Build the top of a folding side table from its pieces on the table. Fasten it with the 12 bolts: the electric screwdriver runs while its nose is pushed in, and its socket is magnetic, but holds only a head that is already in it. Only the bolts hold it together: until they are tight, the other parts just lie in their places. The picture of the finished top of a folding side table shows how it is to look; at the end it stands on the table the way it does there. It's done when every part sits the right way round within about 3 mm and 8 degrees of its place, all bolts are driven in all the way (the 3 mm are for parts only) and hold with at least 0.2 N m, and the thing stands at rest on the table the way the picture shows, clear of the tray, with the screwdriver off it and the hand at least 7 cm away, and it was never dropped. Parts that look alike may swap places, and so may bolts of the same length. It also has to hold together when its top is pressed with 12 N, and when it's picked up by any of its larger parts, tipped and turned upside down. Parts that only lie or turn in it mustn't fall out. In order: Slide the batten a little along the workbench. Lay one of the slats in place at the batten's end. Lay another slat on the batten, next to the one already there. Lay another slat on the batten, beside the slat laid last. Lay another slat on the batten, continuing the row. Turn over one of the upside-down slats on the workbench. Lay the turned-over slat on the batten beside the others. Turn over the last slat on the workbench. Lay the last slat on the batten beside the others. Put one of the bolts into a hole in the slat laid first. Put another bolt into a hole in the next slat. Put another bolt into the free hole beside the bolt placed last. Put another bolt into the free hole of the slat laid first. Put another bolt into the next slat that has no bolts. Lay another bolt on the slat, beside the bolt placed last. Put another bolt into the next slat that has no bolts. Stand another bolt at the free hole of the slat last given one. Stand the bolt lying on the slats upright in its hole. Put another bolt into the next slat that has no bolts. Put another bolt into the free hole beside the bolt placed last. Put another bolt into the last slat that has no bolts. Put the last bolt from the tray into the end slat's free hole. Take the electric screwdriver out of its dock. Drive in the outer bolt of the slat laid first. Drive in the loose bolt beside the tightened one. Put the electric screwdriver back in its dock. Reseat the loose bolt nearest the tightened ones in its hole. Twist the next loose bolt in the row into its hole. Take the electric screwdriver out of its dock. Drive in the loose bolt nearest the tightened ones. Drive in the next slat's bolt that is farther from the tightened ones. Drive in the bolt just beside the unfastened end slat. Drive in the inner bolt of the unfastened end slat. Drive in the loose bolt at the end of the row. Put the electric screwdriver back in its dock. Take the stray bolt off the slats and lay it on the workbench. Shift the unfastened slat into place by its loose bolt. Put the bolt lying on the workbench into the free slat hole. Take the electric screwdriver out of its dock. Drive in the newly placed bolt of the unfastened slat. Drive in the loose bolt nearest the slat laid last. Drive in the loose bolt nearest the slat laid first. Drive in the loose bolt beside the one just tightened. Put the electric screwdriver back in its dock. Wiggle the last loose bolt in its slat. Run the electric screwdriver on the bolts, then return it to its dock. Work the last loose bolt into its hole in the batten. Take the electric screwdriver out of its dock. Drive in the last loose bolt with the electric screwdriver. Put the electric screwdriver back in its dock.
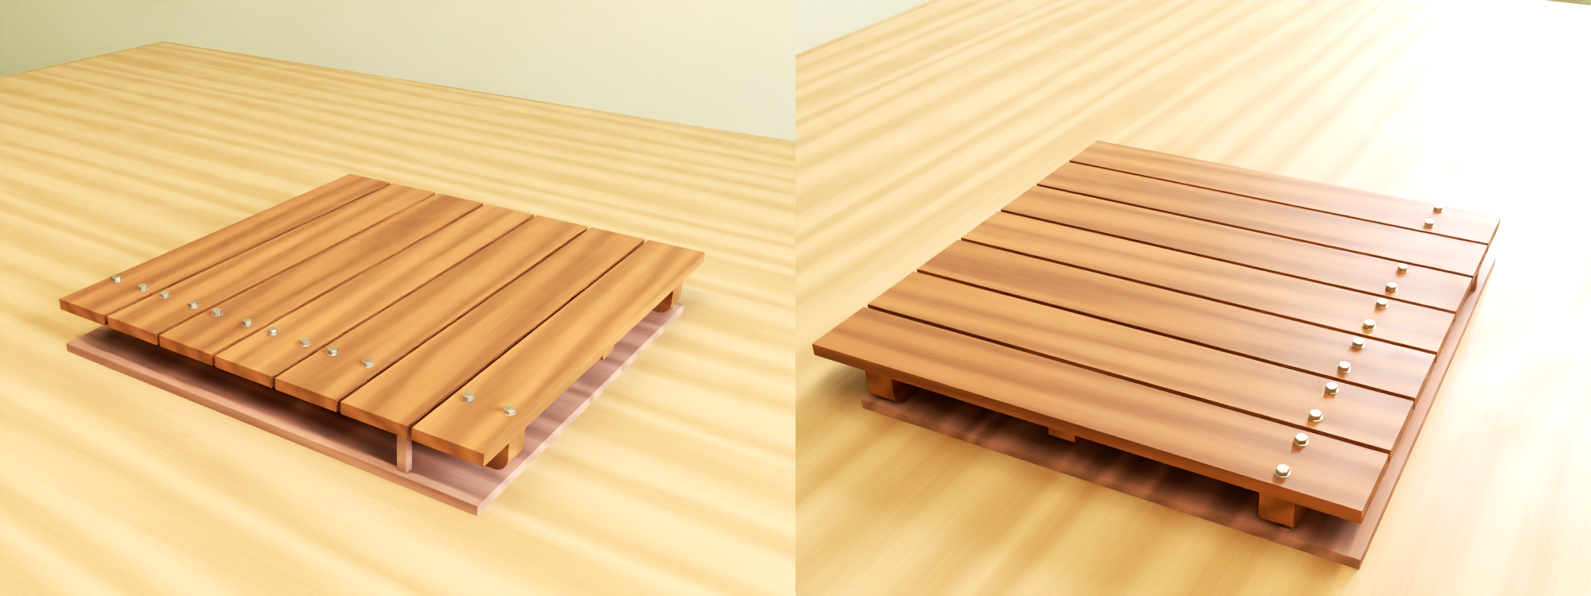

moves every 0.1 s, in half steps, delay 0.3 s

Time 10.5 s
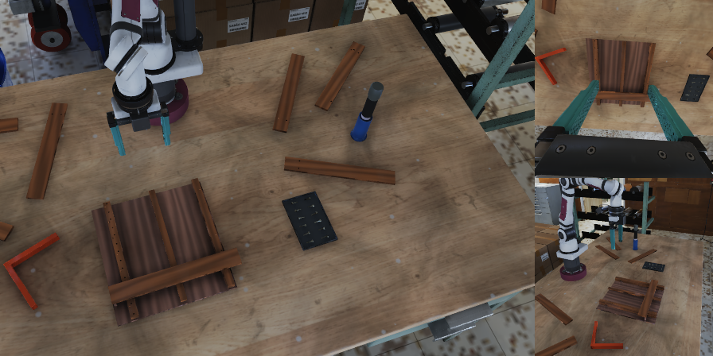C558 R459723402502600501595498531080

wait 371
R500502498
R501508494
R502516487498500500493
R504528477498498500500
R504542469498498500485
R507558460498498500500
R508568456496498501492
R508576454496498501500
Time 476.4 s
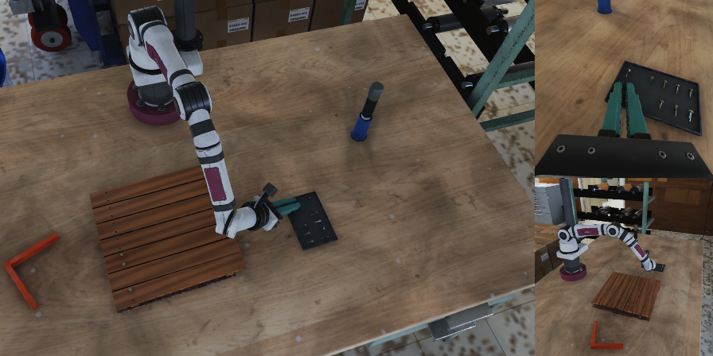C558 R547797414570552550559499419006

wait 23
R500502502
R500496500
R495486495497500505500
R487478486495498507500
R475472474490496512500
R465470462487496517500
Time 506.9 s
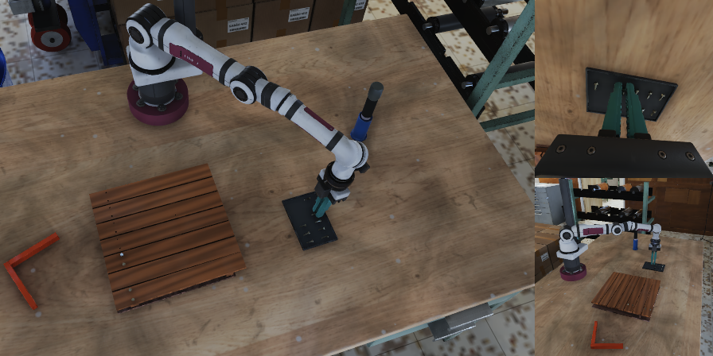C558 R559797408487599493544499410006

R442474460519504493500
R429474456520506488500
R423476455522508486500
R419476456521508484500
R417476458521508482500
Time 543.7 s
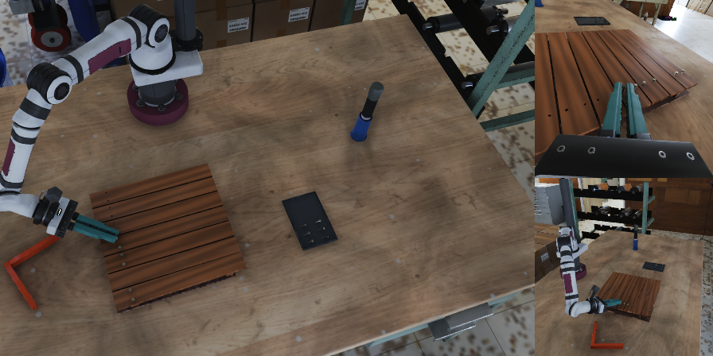C558 R438787382591537481481495402006

hold
hold
R500504500
R500504500500500500514
R500504500500500500506
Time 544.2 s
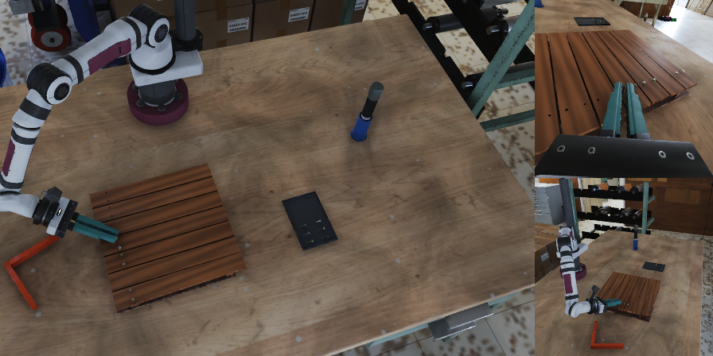C558 R438787382591537481481495402006

hold
hold
hold
hold
hold
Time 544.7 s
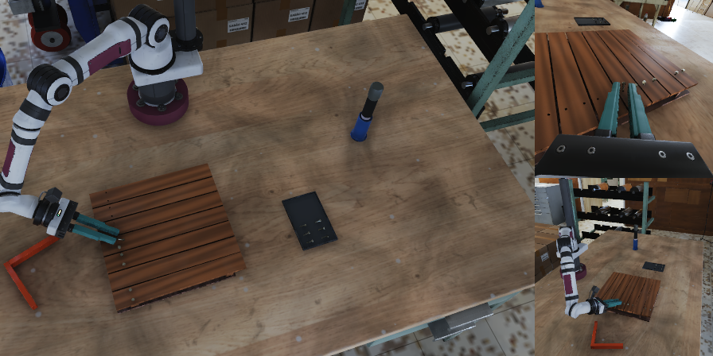C558 R438788382591536481481495402012

hold
hold
hold
hold
hold
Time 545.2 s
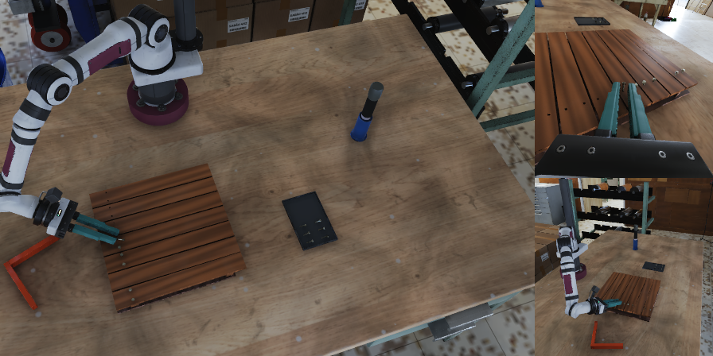C558 R438788382591536481481495402012

hold
hold
hold
hold
hold
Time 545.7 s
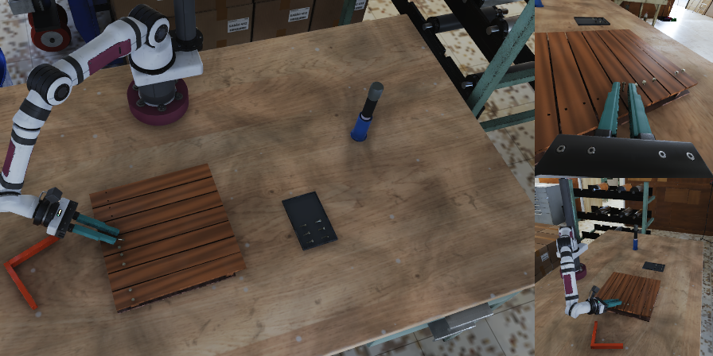C558 R438788382591536481481495402012

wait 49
R500496500
R502492500
R508486497502498502500
R515482495505494505500
R531478492508488509500
R547476489511482514505
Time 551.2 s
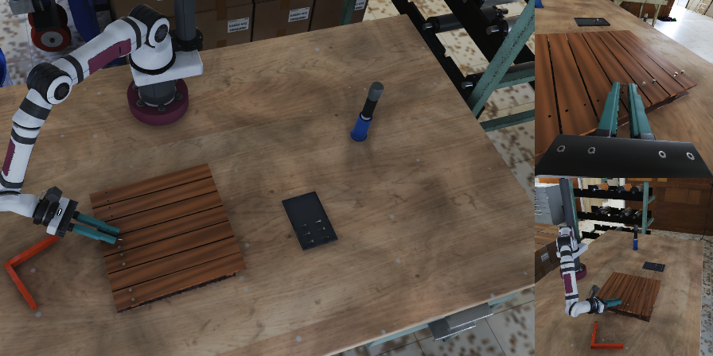C558 R439786382591537481482495402012

R563480487514478520500
R577484486517474525500
R585488485518474529500
R589488484516476534500
R589490486512480534500
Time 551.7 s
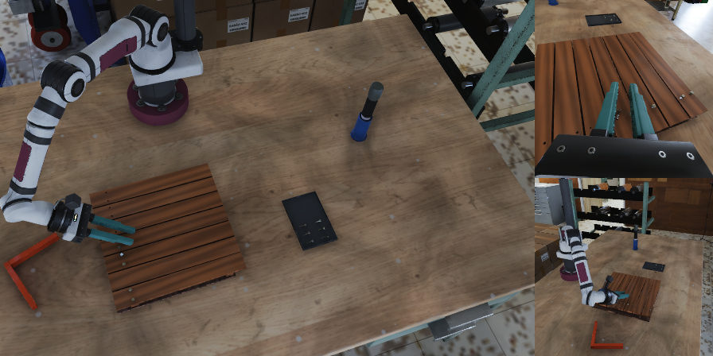C558 R453781379585552502500505400017

R589492486508482535500
R590494490506484533504
R591496496504488534500
R591498500500490533500
R591500500498490533500
